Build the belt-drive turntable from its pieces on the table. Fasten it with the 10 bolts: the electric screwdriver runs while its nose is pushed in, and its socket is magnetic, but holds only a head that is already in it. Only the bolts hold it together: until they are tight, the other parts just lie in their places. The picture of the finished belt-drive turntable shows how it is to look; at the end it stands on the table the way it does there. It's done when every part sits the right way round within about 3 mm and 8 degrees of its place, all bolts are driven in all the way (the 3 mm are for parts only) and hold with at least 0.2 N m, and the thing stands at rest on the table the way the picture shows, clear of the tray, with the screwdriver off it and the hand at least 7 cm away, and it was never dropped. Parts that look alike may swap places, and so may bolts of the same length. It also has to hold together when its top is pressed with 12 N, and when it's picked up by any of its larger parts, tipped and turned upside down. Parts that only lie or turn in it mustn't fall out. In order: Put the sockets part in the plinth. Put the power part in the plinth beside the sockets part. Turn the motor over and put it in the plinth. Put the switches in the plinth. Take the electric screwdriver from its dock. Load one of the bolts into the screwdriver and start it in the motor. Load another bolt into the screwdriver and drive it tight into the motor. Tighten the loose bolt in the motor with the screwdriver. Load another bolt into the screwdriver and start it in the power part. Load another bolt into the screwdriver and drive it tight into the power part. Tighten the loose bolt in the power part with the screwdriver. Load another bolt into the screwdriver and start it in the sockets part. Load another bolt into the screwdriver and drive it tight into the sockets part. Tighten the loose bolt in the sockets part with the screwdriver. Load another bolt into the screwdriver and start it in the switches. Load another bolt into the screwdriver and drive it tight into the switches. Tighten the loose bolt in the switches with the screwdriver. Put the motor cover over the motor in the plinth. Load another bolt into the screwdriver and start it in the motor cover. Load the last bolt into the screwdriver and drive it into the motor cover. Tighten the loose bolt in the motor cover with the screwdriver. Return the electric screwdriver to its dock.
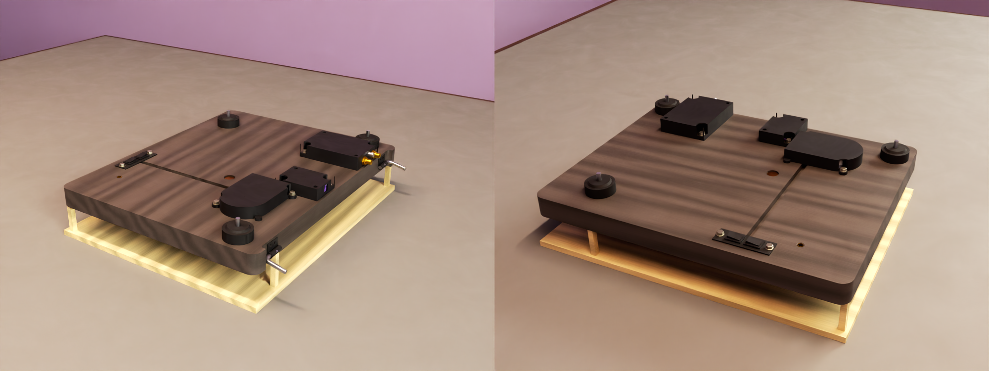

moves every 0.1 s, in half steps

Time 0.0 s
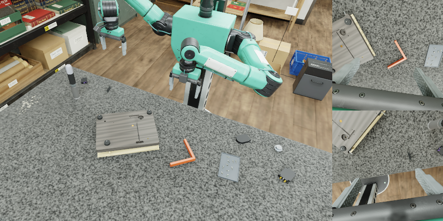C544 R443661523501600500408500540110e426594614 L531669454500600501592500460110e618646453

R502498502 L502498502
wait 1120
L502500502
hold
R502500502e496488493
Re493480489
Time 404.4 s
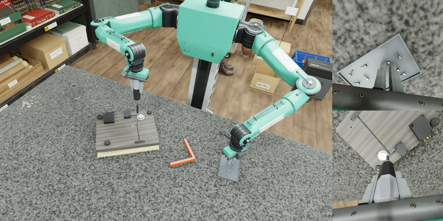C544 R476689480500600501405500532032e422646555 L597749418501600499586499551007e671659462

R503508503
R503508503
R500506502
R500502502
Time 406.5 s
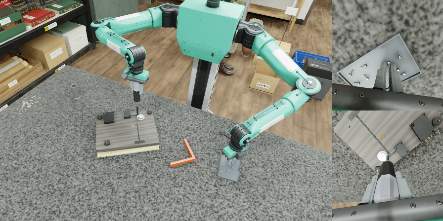C544 R476692480500600501405500532032e422648555 L597749418501600499586499551006e671659462

hold
hold
hold
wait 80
R502496502
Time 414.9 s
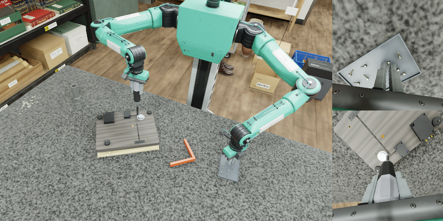C544 R476692480500600501405500532032e422648555 L597749418501600499586499551006e671659462

hold
hold
R500498502
hold
R501498504
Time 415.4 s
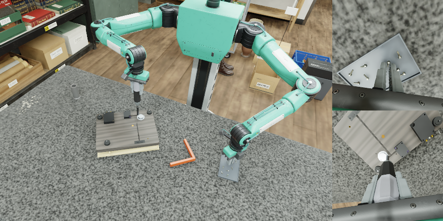C544 R476693480500600501405500532032e422648555 L597749418501600499586499551006e671659462

hold
R502498502
R500498502
R498496502
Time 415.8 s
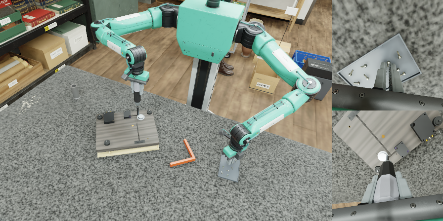C544 R476693480500600501405500532032e422648555 L597749418502600498586499551006e671659462

R498496500
hold
R500498500
R500498500
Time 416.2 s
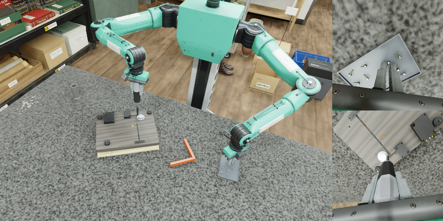C544 R476693480500600501405500532032e422648555 L597749418501600499586499551007e671659462

hold
hold
R500498502
hold
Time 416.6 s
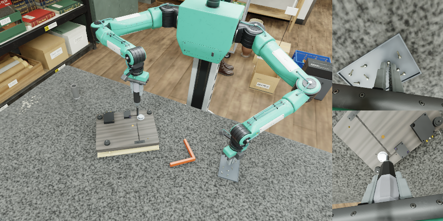C544 R476693480500600501405500532032e422648555 L597749418501600499586499551006e671659462

R500498502
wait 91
R500494502
hold
R498496502
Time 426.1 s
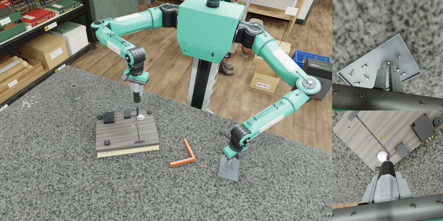C544 R476693480500600501405500532032e422648555 L597749418502600499586499551006e671659462

hold
hold
hold
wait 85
R500498502
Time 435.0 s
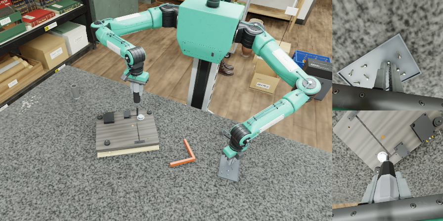C544 R475694480500600501405500532032e422648555 L597749418501600499586499551006e671659462

R500500502
R500504502
R500506502
hold
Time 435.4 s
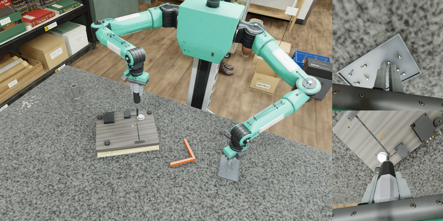C544 R476694480500600501405500532032e422649555 L597749418501600498586500551006e671659462

R500504502
R500504502
hold
hold
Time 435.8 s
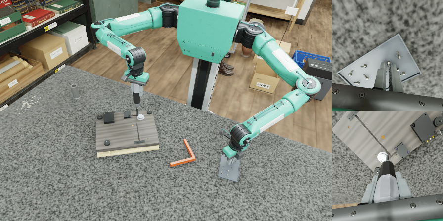C544 R476694480500600501405500532032e422649555 L597749418501600498586499551006e671659462

hold
R500504502
hold
hold
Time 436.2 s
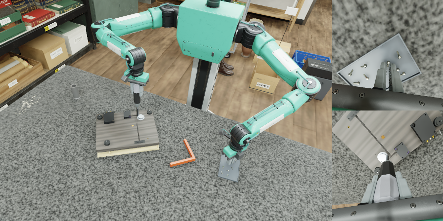C544 R476695480500600501405500532032e422649555 L597749418501600498586499551006e671659462

R498506502
R498502502
R498496502
R500492502
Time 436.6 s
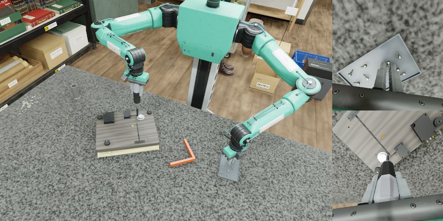C544 R476694480500600501405500532032e422649555 L597749418501600498586499551006e671659462

hold
hold
hold
hold
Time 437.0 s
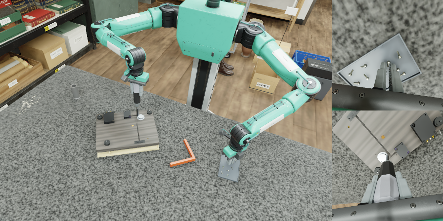C544 R476694480500600501405500532032e422649555 L597749418502600499586499551006e671659462

hold
hold
hold
hold
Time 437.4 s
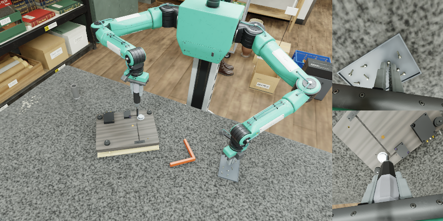C544 R476694480500600501405500532032e422649555 L597749418502600498586499551006e671659462

hold
hold
hold
hold
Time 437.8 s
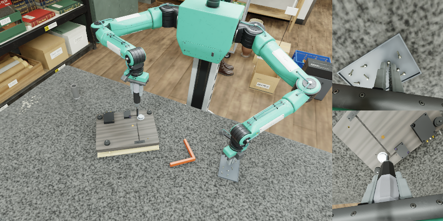C544 R476694480500600501405500532032e422649555 L597749418502600498586499551006e671659462

hold
hold
hold
hold
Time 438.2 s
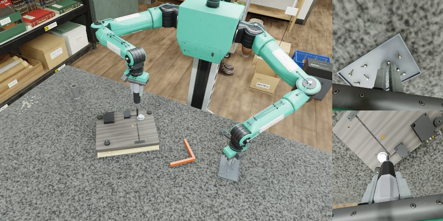C544 R476694480500600501405500532032e422649555 L597749418501600498586499551007e671659462

hold
hold
hold
hold
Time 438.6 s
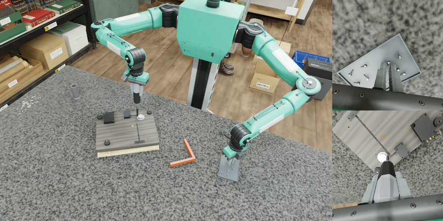C544 R476694480500600501405500532032e422649555 L597749418501600498586499551007e671659462

hold
hold
hold
hold
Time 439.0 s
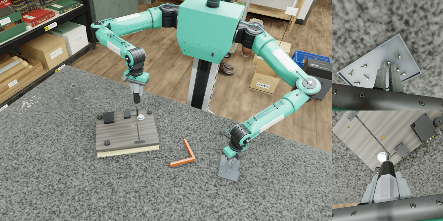C544 R476694480500600501405500532032e422649555 L597749418501600498586499551007e671659462

hold
hold
hold
hold
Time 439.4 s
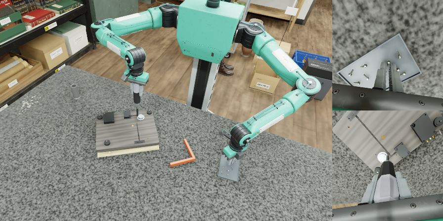C544 R476694480500600501405500532032e422649555 L597749418501600498586499551007e671659462

hold
hold
hold
hold
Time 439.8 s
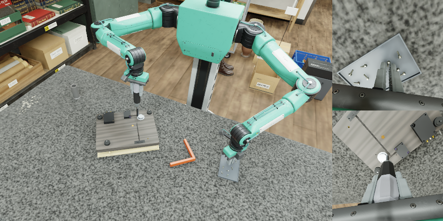C544 R476694480500600501405500532032e422649555 L597749418501600498586499551006e671659462

hold
hold
hold
hold
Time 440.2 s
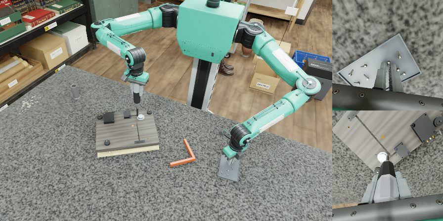C544 R476694480500600501405500532032e422649555 L597749418501600498586499551006e671659462

hold
hold
hold
hold
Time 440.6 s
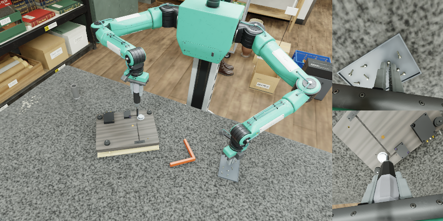C544 R476694480500600501405500532032e422649555 L597749418501600498586499551006e671659462

hold
hold
hold
hold
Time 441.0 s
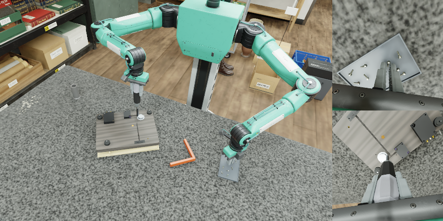C544 R476694480500600501405500532032e422649555 L597749418501600498586499551006e671659462

hold
hold
hold
hold
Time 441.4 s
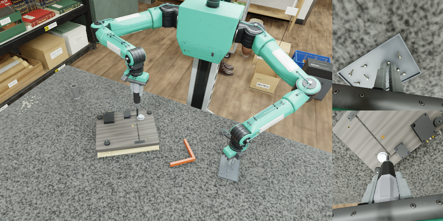C544 R476694480500600501405500532032e422649555 L597749418501600498586499551006e671659462

hold
hold
hold
hold
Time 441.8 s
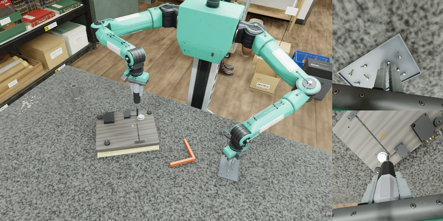C544 R476694480500600501405500532032e422649555 L597749418501600498586499551006e671659462

hold
hold
hold
hold
